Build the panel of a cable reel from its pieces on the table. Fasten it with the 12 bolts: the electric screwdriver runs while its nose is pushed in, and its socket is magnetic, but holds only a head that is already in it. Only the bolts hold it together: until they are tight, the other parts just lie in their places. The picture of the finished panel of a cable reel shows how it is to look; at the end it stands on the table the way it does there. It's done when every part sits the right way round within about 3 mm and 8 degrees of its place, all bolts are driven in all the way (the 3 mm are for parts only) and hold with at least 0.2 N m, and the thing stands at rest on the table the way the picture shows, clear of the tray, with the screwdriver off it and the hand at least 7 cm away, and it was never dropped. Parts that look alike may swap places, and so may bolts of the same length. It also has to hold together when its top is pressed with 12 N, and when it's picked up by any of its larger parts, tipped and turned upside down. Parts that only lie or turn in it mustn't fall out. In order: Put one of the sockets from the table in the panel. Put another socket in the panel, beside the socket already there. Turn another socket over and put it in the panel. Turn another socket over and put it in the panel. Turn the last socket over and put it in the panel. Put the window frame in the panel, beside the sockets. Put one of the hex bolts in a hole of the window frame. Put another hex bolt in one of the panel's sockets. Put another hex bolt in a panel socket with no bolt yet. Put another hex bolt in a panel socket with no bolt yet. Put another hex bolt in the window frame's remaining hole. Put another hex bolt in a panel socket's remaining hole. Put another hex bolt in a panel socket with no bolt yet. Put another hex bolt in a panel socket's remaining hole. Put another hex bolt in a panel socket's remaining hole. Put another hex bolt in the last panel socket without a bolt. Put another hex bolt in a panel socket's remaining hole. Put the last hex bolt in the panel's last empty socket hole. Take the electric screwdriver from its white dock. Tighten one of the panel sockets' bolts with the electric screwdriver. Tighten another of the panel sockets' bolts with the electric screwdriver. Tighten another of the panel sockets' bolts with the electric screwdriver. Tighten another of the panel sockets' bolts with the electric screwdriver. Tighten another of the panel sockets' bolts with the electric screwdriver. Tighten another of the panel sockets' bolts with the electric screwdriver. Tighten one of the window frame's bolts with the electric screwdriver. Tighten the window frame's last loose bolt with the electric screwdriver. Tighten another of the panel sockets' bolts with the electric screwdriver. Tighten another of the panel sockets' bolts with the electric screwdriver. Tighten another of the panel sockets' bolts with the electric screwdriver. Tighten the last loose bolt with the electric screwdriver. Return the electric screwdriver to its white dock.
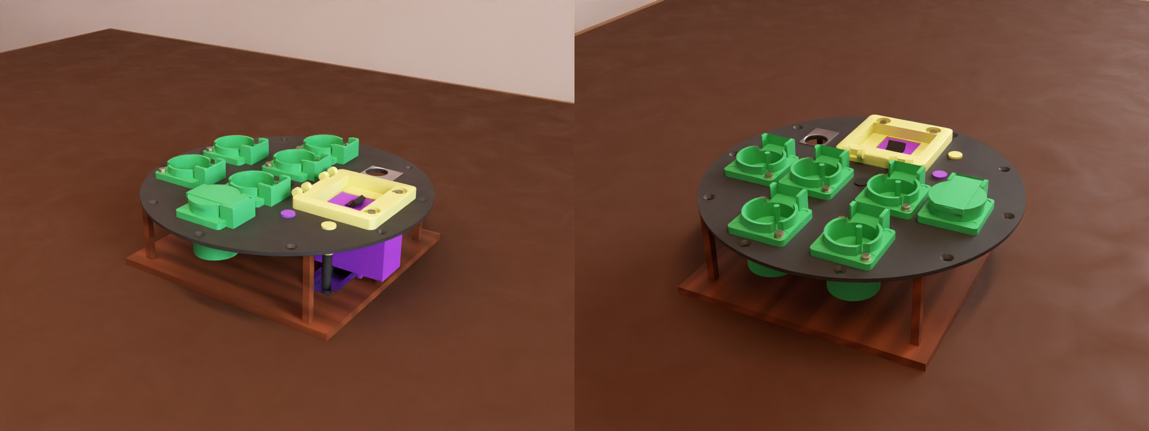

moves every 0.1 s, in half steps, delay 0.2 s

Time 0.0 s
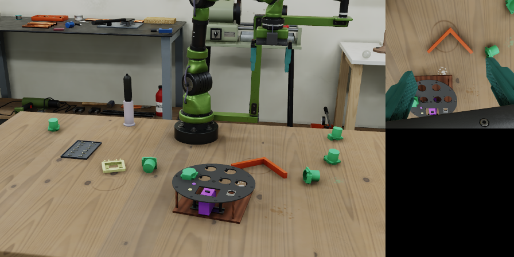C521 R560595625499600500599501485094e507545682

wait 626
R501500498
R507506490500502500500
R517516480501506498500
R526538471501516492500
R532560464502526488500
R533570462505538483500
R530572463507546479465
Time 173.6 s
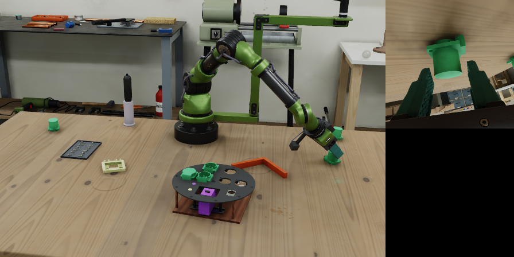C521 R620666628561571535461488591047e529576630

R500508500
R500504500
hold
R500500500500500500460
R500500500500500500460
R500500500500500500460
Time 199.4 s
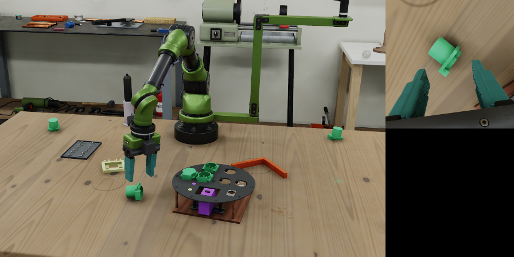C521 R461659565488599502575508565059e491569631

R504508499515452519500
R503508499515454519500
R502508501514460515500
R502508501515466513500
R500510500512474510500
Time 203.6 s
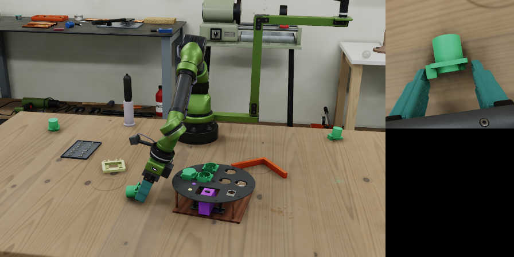C521 R462673565460591506515500599051e500576624

R500500500500500500490
R500500500500500500490
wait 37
R500496500
R498480499
R498460499499500497500
R500436500497502489500
R504420501496504480500
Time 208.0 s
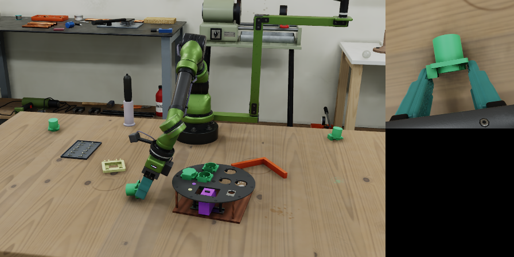C521 R462670564460592506515500599048e499575624

R516412501493506468500
R533416502492506460500
R553428504491508455500
R571442508490508451500
R579458510491508449500
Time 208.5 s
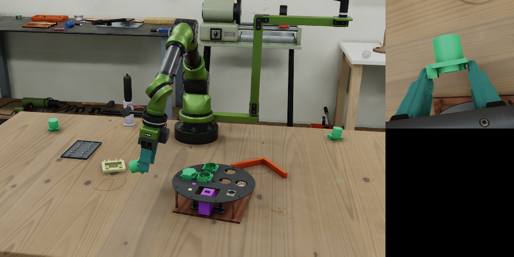C521 R467648565486599501520501598048e493566634

R580470511493510450500
R584478512495510450500
R584484512495508450500
R582488513495508450500
R581490515497508451500
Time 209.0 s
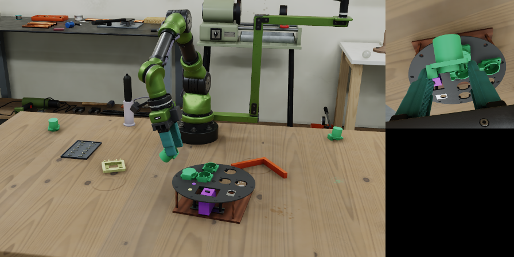C521 R489639568532595493528497596048e488560643

R579492515497508451500
R578494512497506451500
R578500512499506451500
R579504515500506454500
R577514514499504462500
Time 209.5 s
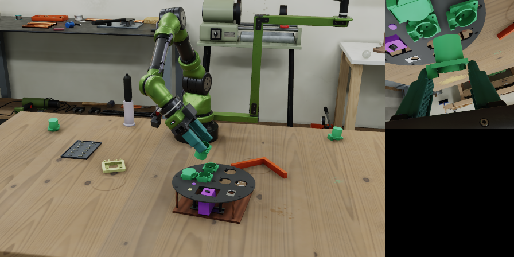C521 R511637571570570487531487594048e483559646

R568524511500502475500
R546532508500500485500
R522538505500500494500
R508536502
R502528501
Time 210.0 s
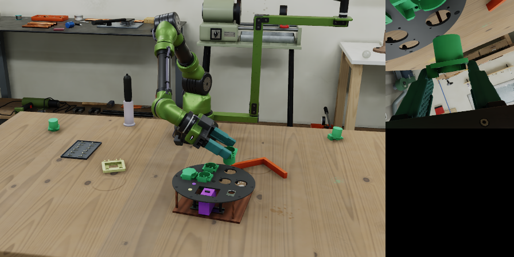C521 R528643574585550485529479593048e479563643

R500516500e505506491
hold
hold
hold
hold
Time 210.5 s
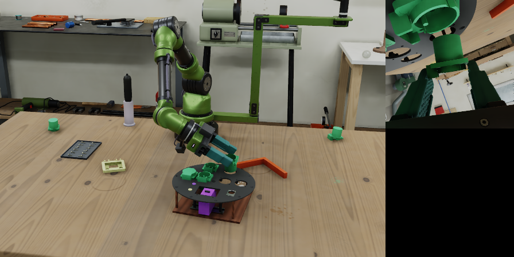C521 R528648574586549485529479593048e478565640

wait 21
R500502500
R500506500
R500508500
R500508500
R498506499
R498504499497502501500
R500502500493502502500
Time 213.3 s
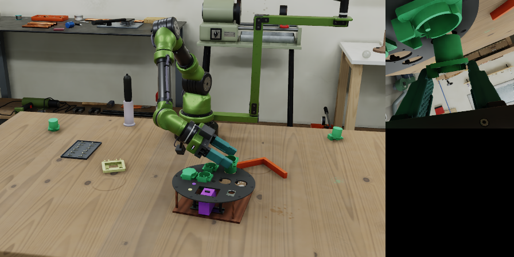C521 R528649574586549485529479593048e478566639

R500502500491500503500
R501502503488500505500
R501502504484500505500
R501502504484500505500
R503504505486500506500
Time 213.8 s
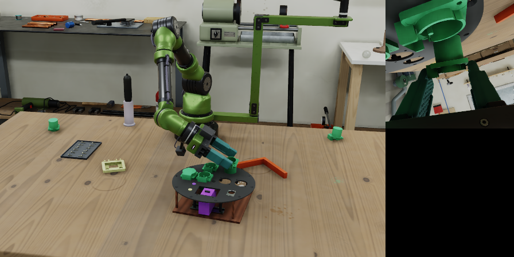C521 R529650575584550481530486594048e478565640

R501506504488500505500
R501508504491500501500
R501510503496500501500
R502512501
R500512500
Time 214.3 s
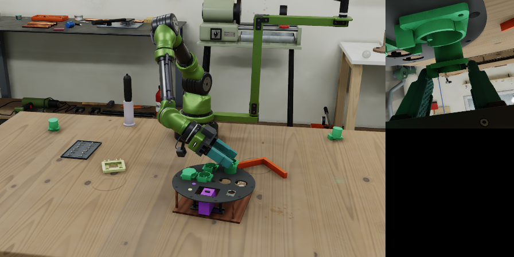C521 R529651576582550474530499595048e477564642

R500510500
R503510499
R503512499
R502512501
R500510500
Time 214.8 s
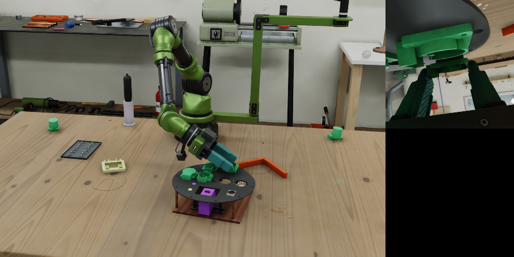C521 R529654576582551474530499595048e476566641

R500508500
hold
R502502501
R502502501
hold
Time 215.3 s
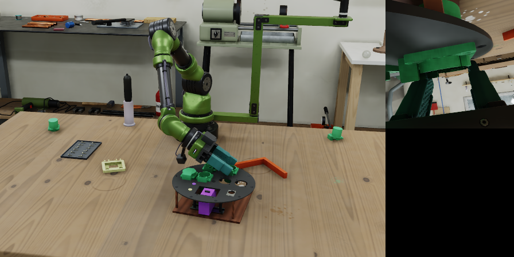C521 R529657576582551474530499595048e475567639

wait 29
R501500498500500500515
R501500498500498500507
hold
hold
hold
R500500500
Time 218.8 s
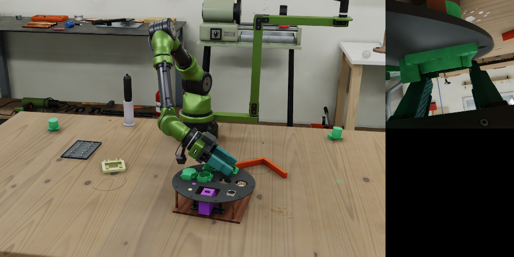C521 R529657576583551475529500596055e475567639

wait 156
R500496500
R500478500
R506462506
R524458524499494504500
R544466541499486508500
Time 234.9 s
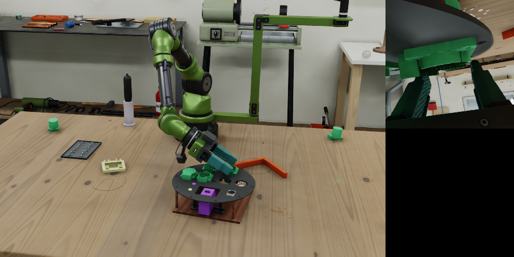C521 R529655576583550475529500596055e475566640

R565482554501480515500
R579496556503478522492
R587502549502480526500
R590504539499484529500
R595504532494486532500
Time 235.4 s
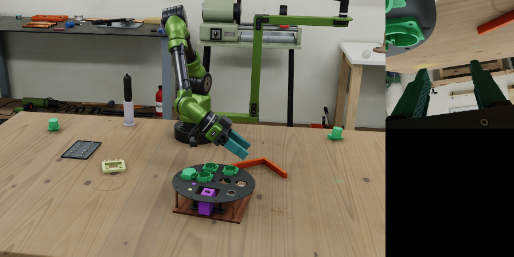C521 R543648587579560486517501599055e486557648

R596504528493490529500
R593506531490492526500
R589506539486494523500
R586506546485496520500
R584506552484498516500
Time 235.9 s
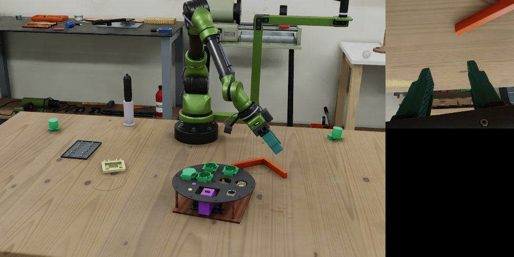C521 R568649596561578491503509600047e503552652

R581504557484498510500
R579504561486500504500
R578504565485500500500
R575504568487498496500
R573506574490498493500
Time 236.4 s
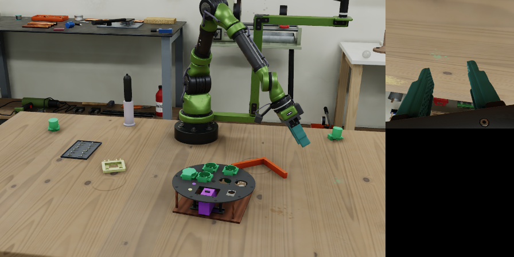C521 R591651610551584480499524597047e517551660

R572508577492498491500
R569506581493498487500
R562504583497498484500e524508503
R554506586503496484500
R544506592507494483500e510512469
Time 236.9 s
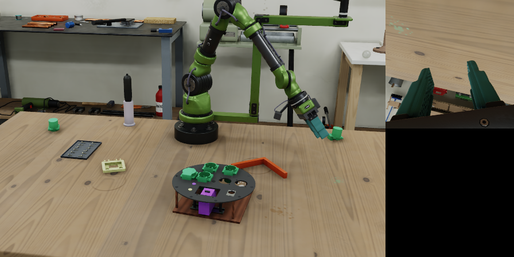C521 R610652630558577473500533594047e529551668

R538504600512492481500
R531504600517492480500
R534506599522488482500
R537508594527486481500
R544510585526484483500
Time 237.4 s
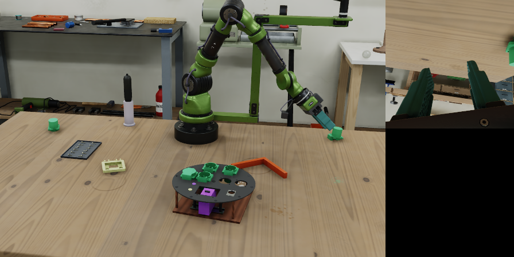C521 R622654656571568482500525597047e532554661

R548512574523482486500
R548514559518484491500
R541518544514488496500
R528522530509492499500e531540476
R517522518504496499500
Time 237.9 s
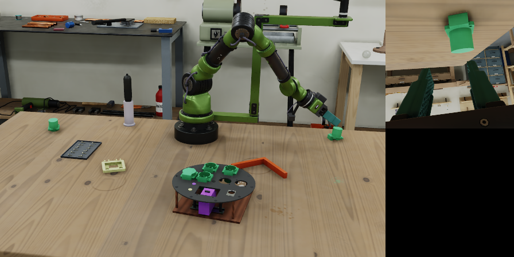C521 R634657677580559507488505599047e540566648

R508512509502498501500
hold
hold
hold
hold
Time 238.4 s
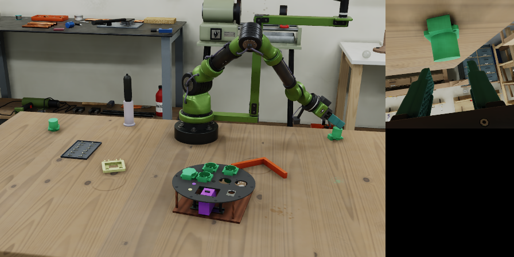C521 R638660682580559512485500599047e545572645

hold
R500502500
hold
R500500500
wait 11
R500502500
R500510500
R500520500
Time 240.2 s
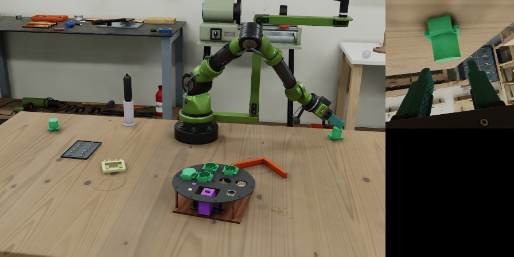C521 R638661682580559512485500599047e545572645

R500524500
R500524500499500502500
R500522500
R500520500
R500514500
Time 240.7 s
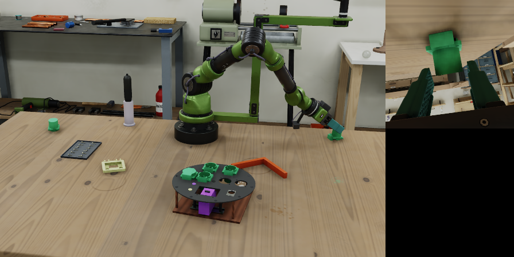C521 R639666682579559512484500599047e548576643

R500510500
hold
hold
R500500500500500500460
R500500500500500500460
R500500500500500500460
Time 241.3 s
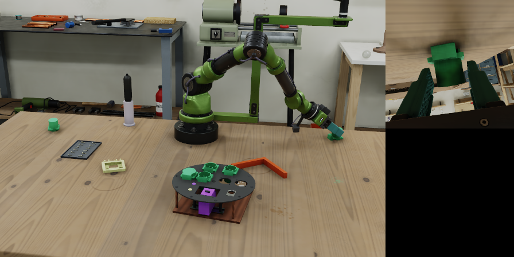C521 R639669682579560512485500599047e550579642

R500500500500500500460
R500500500500500500490
R500500500500500500490
R500500500500500500490
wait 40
R498496499498500499500
R494486492496500499500
R488476484490496497500
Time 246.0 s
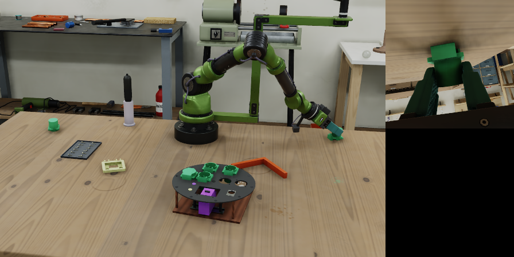C521 R638669682579560512485500599035e550579642

R483476476481484494500
R479482474473474492500
R480490490470464488500
R485494508470458488500
R488496524470456488500
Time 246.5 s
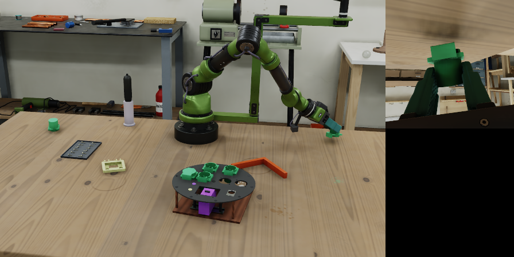C521 R634664677581557514471518594035e544574641

R488498530472456489500e490516478
R487500527472456489500
R485500520471456491500
R478500510468456494500
R470502495466458495500
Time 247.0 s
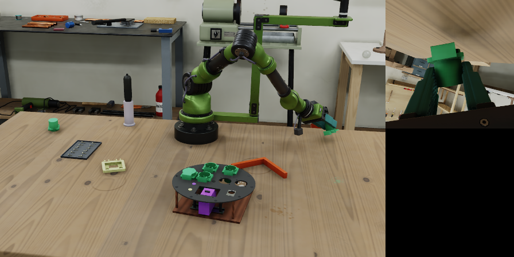C521 R631663683577555532441545566035e540576635

R466504483463462499500
R464504474461464502500
R465502466460466508500
R464504455458472514500
R462504446458478520500
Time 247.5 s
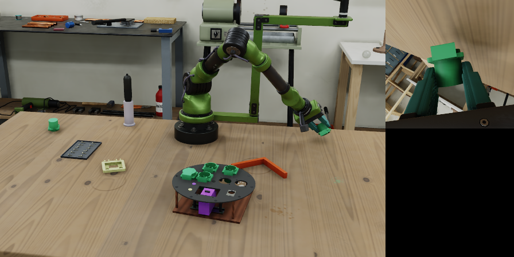C521 R622664679565567537424561522035e533574633

R462504440458486527500
R464504434459496531500
R465502430462504534500
R468500429466514535500
R470502430470522537500
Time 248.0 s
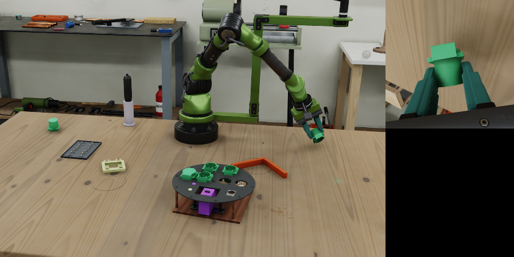C521 R612665663542590514411543489035e529564641

R472504428470528535500
R475504427471534531500
R475504427473538527500
R477504428474540523500e537516510
R478504430472542521500e533526494
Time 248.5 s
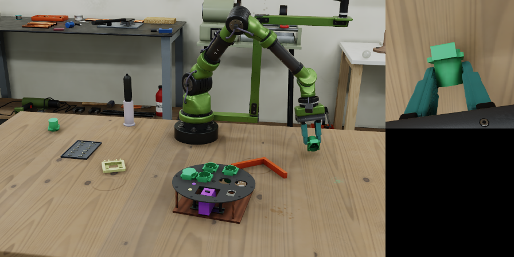C521 R604665643511598481401512505035e536560653

R477504432473544519500e533532483
R476504436474544517500e534538479
R477506440474542517500e533542477
R476508444476540516500e527544473
R475512448480534510500e522540471
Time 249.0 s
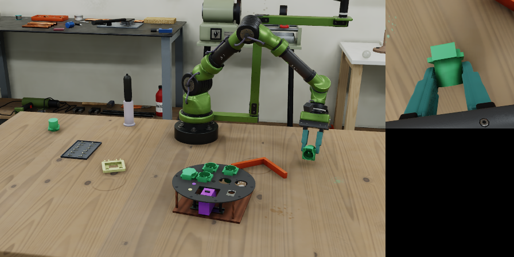C521 R598666625482590460409500542035e545567651

R476516457487524508500
R481520467492514506500
R491522482
R497520495
R498510499
